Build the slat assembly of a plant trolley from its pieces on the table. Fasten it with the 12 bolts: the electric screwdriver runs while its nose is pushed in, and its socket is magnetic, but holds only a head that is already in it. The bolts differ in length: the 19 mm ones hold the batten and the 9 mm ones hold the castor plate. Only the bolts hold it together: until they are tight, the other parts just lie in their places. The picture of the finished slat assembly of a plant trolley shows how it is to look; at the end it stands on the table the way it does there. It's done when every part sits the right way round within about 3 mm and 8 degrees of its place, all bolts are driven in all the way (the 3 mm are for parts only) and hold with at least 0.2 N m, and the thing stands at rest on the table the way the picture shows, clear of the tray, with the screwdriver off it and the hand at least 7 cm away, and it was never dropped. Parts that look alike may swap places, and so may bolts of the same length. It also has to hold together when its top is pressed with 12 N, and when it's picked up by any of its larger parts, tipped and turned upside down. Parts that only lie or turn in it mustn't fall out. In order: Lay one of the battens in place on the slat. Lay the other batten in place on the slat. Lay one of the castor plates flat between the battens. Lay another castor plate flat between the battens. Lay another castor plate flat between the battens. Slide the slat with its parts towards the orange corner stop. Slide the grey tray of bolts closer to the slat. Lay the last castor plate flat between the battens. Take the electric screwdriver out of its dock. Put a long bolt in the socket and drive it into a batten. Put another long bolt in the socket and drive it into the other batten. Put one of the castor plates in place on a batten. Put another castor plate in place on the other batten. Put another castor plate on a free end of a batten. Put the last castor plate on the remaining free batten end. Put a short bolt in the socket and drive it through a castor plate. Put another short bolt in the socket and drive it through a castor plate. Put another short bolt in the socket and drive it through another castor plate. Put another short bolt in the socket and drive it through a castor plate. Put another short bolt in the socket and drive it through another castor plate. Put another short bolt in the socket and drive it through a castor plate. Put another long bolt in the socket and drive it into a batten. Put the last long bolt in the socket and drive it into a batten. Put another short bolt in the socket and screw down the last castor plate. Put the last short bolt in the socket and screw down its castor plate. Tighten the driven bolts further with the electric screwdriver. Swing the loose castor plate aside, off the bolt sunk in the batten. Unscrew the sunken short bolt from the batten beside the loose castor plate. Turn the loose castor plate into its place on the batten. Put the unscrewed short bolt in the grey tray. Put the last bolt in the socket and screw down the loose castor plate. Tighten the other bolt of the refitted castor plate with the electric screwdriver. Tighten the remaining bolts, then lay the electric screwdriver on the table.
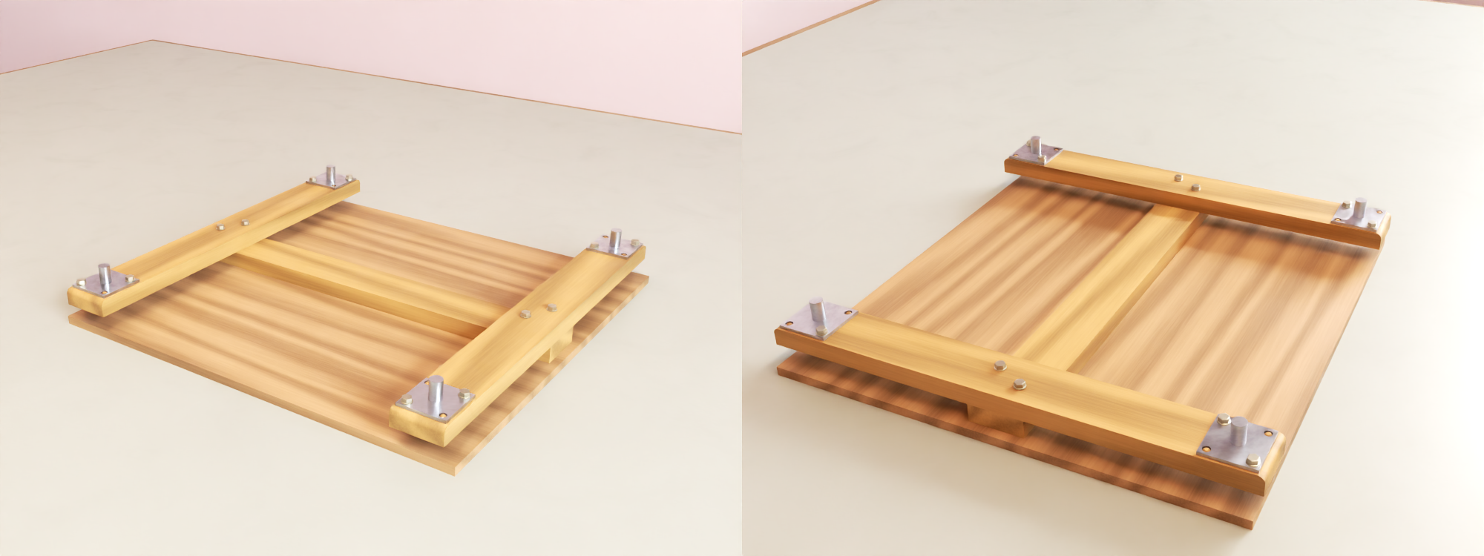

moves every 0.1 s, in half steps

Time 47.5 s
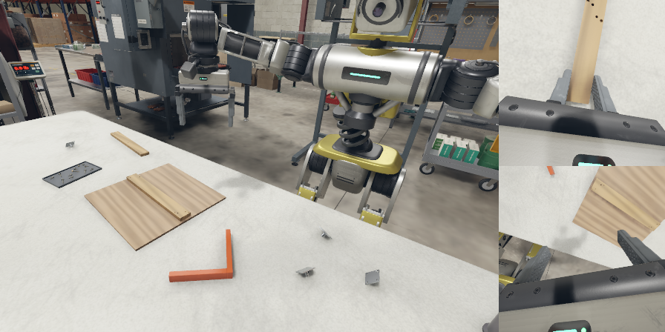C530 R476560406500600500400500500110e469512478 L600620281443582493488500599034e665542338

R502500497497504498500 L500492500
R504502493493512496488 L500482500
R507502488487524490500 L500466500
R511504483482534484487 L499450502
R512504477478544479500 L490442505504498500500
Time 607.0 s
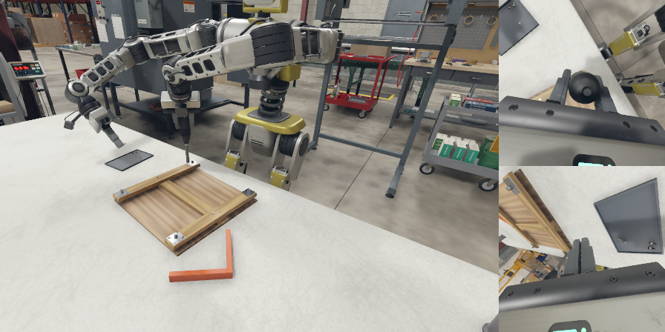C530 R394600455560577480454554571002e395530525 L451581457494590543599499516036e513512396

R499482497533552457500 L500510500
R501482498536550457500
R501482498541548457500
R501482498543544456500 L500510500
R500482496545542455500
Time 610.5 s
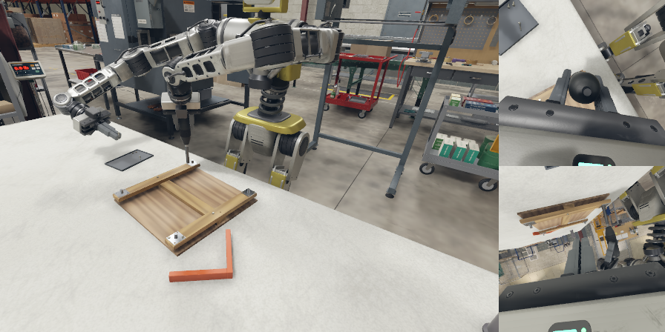C530 R395591454586540470537492593002e398539513 L451582457494590543599499516036e513513396

hold
hold
hold
hold
hold
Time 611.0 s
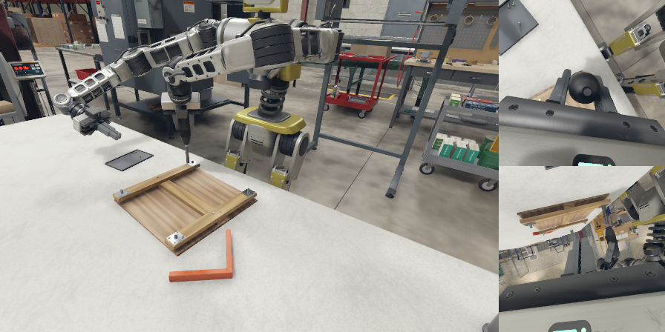C530 R395591454586540470537492593002e398539513 L451582457494590544599499516036e513513396

hold
hold
hold
hold
hold
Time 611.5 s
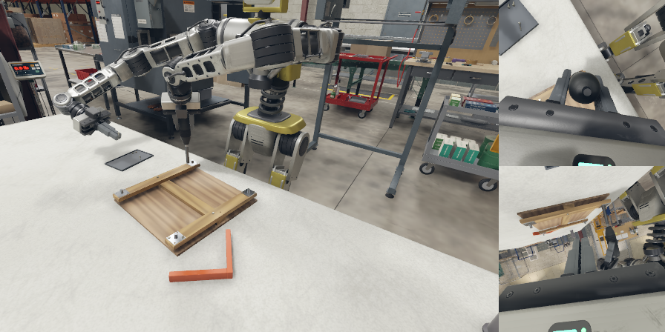C530 R395591454586540470537492593002e398539513 L451582457494590544599499516036e513513396

hold
hold
hold
hold
hold
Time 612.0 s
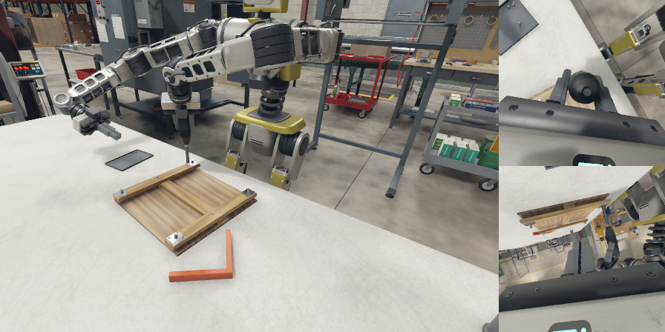C530 R395591454586540470537492593002e398539513 L451582457494590544599499516036e513513396

hold
L500510500
L500504500
L500498500
L509496494505500508500
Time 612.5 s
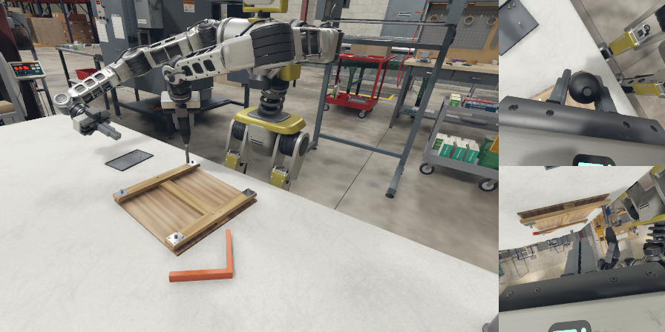C530 R395591454586540470537491593002e398539513 L451581457493590544599500516036e513513396

L517496487509500515500
L526500481516500524500
L531502477520500529500
L532504475522500530500e591542462
L532506475522502530500
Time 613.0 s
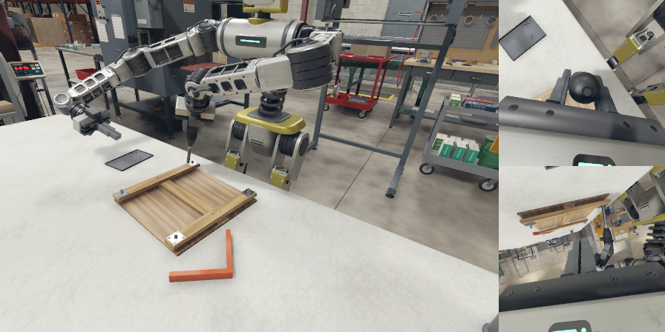C530 R395591454586540470537491593002e398539513 L458582451474577558596520518036e531520386

L523504481516500524500
L514500490509500515500
L505492496
L501484498
L503476499
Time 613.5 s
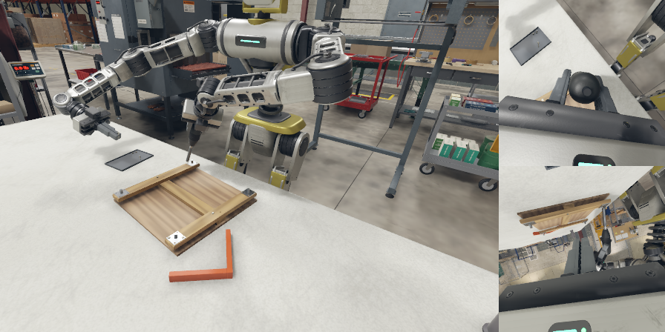C530 R395591454586540470537491593002e398539514 L461581449467571562594527519036e542526384

L501468498
R508502495 L496458491e502476497
R516502489 L491454480
R533500473 L483454463500502500500
R550500458 L476456448498504499500
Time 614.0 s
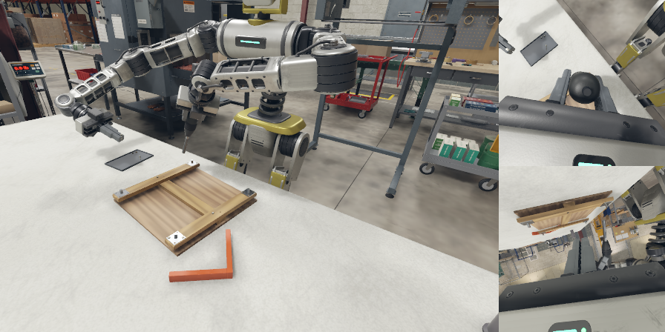C530 R400592450586541470536491593002e397540515 L458570443468571562595527518036e543521383

R565502448 L473458434496504500500e490480501
R574504445500502500500 L471458426496504500500
R578506442 L469458420497504498500
R576512439 L469458417498504499500e475484506
R575518436e514520466 L470464427498504499500
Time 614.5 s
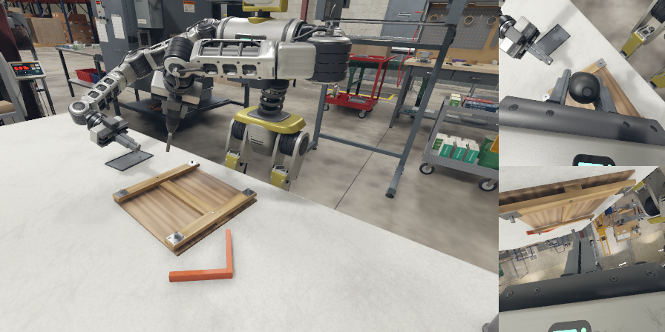C530 R419593434586540469537491593002e399541512 L450558423472574562596526513036e539516384

R577522437 L474470439497502501500e472484507
R571518445 L481478458
R559502454 L488480474497500501500
R543494468 L496494488
R527484479
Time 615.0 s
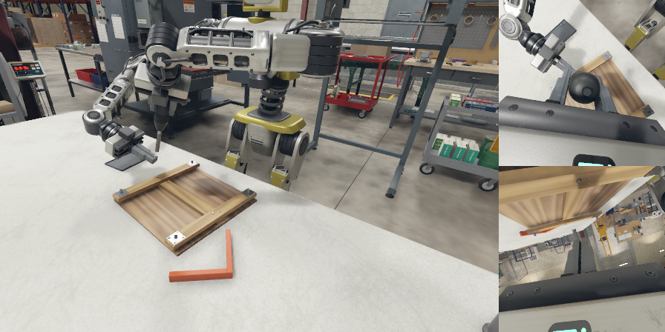C530 R435595422586541469537491592002e402545504 L447554415472575560596526512036e534514385

R514482490
R507486497
R501492498
R498496499
hold
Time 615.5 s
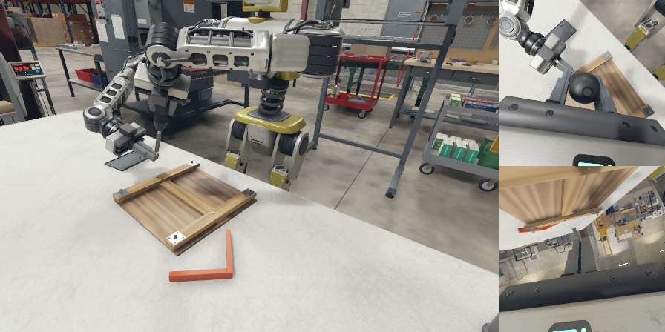C530 R436593421586541469537491592002e402544504 L447554415472575560596526512036e534514385

hold
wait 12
L500500500
L496504502
L496508502
L496508502
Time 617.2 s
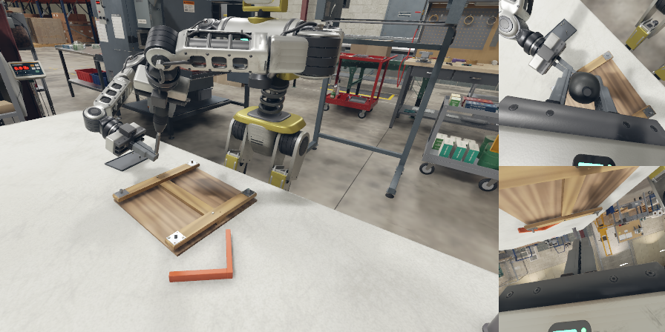C530 R436593421586540469537491592002e402544504 L446556415472575560596526512036e533514386

L497506501501496498500
L498502499502488497500
L500500500508476495500
L500500500511462493500
L498500503514454490500e534490490
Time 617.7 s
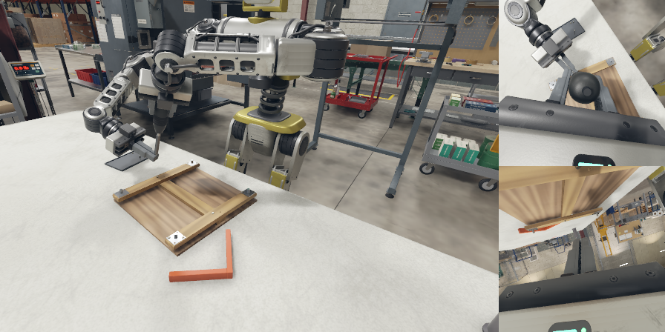C530 R436593421586541469537491592002e402544504 L445556415463573558592520534036e537515384

L496500502515450488500
L494498501516450489500
L497500498516450489500
L498500496516452489500e525476497
L498500496515452491500
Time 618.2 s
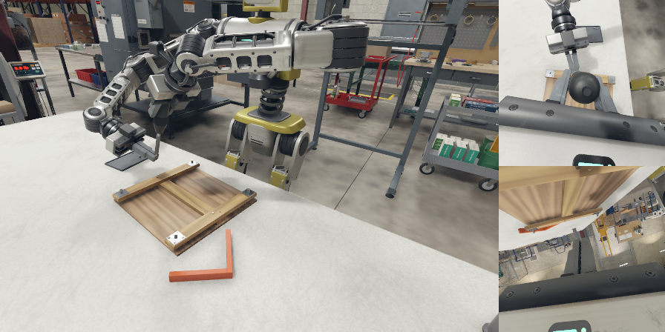C530 R436593421586541469537491592002e402544504 L445556415446570547568504573036e545511383

L497500498514450490500
L498498499514450490500
L499500497516450489500
R502498501 L500500496516450489500e495438511
L498502499510466492500
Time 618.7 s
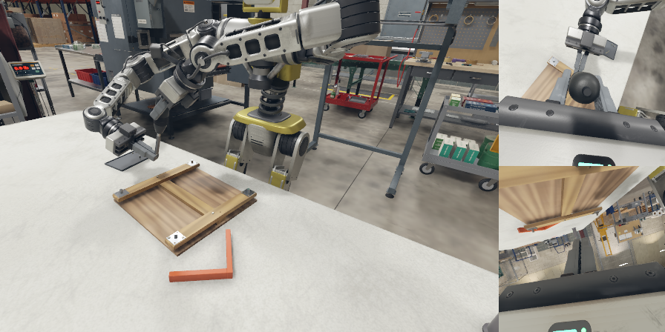C530 R436592421586541469537492592002e402545504 L444556414435570529530488595036e548499384

L497502501502492497500
L497504501497506501500
L500502500499506502500
hold
hold
L500500500
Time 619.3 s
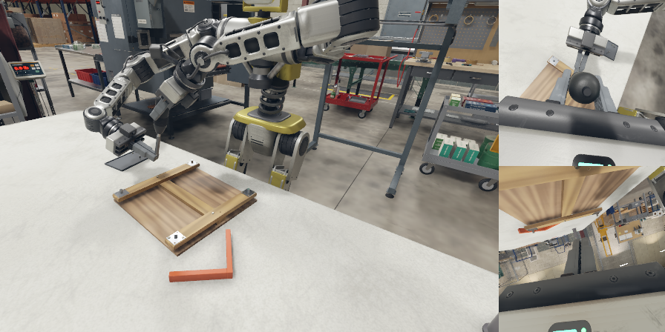C530 R436593421586541469537491592002e402544504 L444557414436571530531488594036e547498384

hold
hold
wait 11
L500500500501494498500
L502500501504488498500
L502500501500494500500
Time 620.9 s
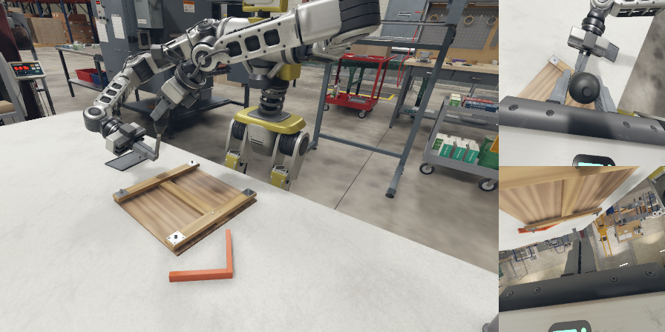C530 R436593421586541469537491592002e402544504 L444557414435571528526487596036e547496384

L502502501496510502500
L501500503492528505500
L501500506489540507500
L501500506486548510500
L501500503485550512500
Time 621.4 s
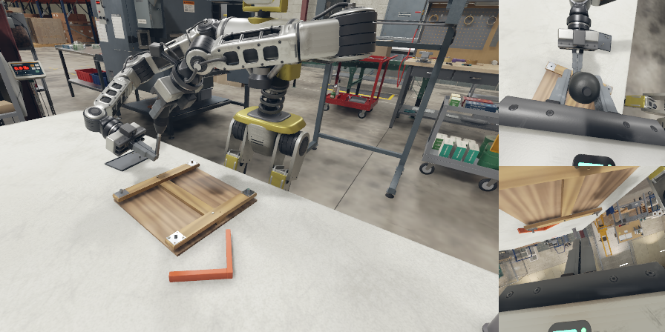C530 R436593421586541469537492592001e402544504 L444556415441570541555498583035e548506383

L501500503485550512500e484536499
L501500503485550512500
L502500504484550511500
L502500504484550511500
L503502502485550512500
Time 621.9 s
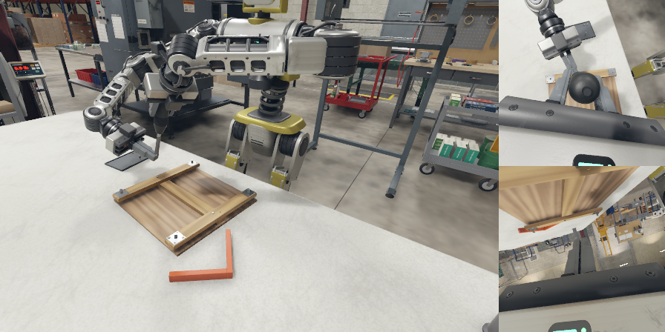C530 R436593421586541469537492592001e401545504 L445556415456571555586515549035e542514383

L503502502486548510500e464506508
Re501498498 L503500502485548509500
L502500504484548511500e460500511
L501504503490530508500
L497498501499504502500
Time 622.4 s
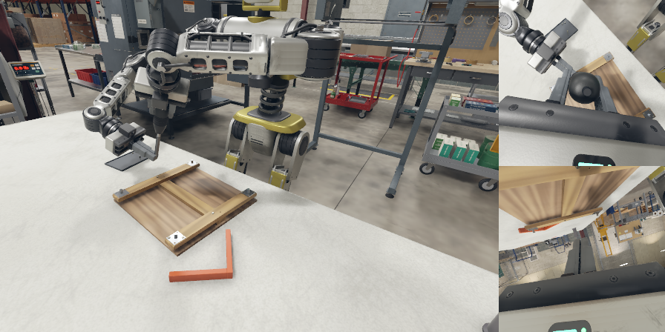C530 R436593421586541469537492592001e402544504 L446557416471575560596525514036e534515385

L499502502503492499500
L500502500503494499500
hold
hold
L499500502
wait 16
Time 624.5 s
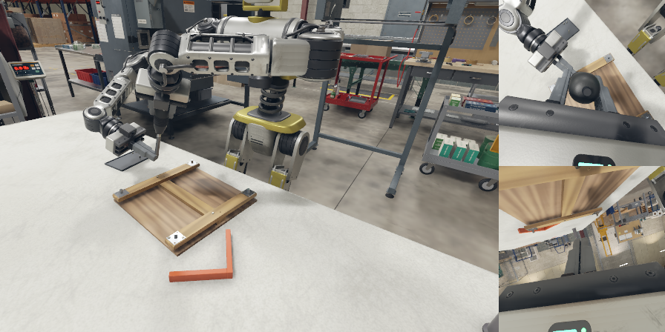C530 R436593421586541469537491592000e402544504 L446557416470574560595524518036e534515385

hold
hold
hold
hold
hold
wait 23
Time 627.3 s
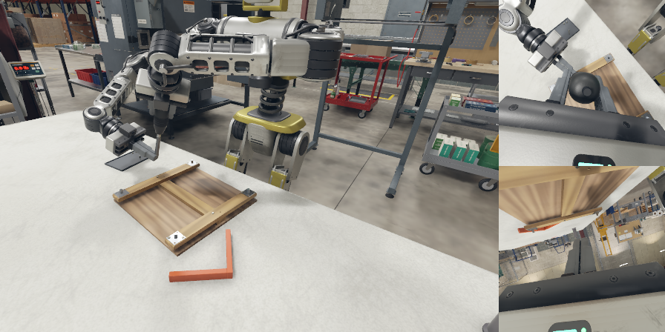C530 R436593421586541469537491592000e402544504 L446557416470574560595524518036e534515385

hold
hold
hold
hold
hold
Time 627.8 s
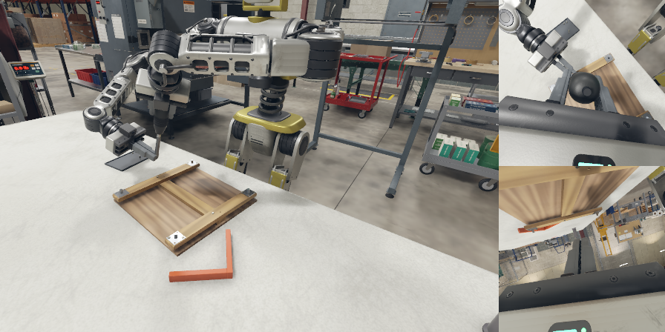C530 R436593421586541469537491592002e402544504 L446557416470574560595524518036e534515385

R501500498500500500514
R501500498500500500511
hold
hold
R498500503
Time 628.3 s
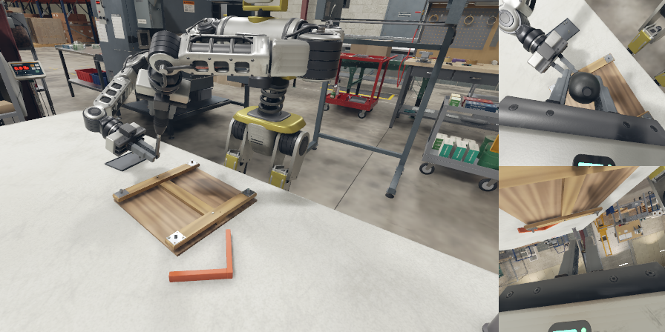C530 R436593421586541469537491592013e402544504 L446557416470574560595524518036e534516385

R492496505 L501496498
R485494509498498503500
R473492516491494511500
R469496528480486521500 L499498502
R467504538468478532500 L496502507498500496500
